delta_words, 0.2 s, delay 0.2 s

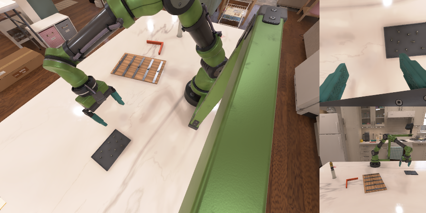R -188 401 207, 27 95 -14, -48 0 -88, 94. Camera 530, 0 87 50, 100 0 0

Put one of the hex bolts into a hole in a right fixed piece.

R left 29 down 7 near 88 tipaway 1 cw 3 tipleft 2
